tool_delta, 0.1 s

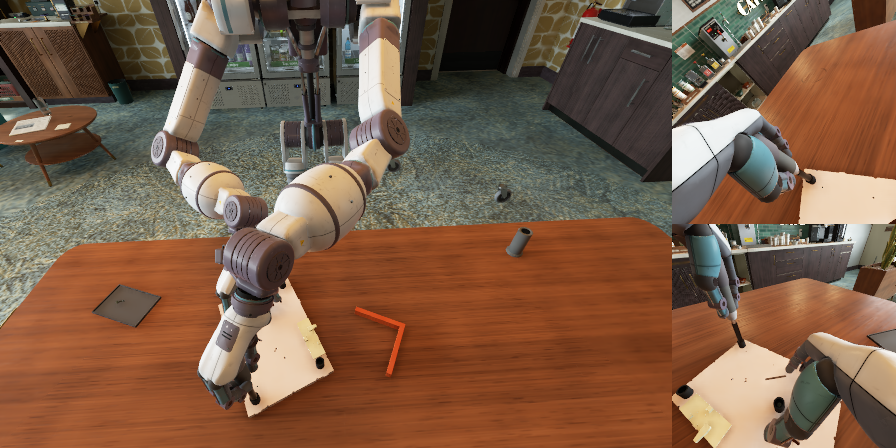R -210 678 409, 42 86 -30, -73 13 -67, 61, tips 22 2 153, 22 113 155, 9 54 92. L -180 586 218, 8 100 1, 46 -4 89, 17, tips 23 -38 153, 34 -81 154, 8 -70 152. Base. Camera 1487, -1 68 73, 100 2 0

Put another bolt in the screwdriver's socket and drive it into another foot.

R499500500500500500500t500500500i500500500m500500500 L500501504500500500485t505469489i496521492m500506498 B500500500
